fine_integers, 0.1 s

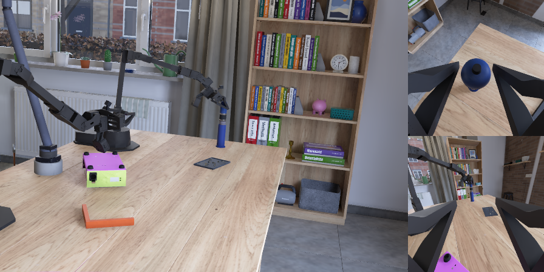R 284 40 1003, 40 91 8, 91 -40 -1, 58. L 516 714 959, 63 33 -70, 47 -88 0, 50. Camera 897 -1465 1298, -21 95 -22, 97 23 7
28375,4026,100349,-14407,-9275,-15507,5810,51620,71437,95885,-26598,-6563,-11065,5001

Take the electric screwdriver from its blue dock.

28372,4025,100340,-14391,-9293,-15522,5809,51671,71472,95891,-26579,-6555,-11089,4990
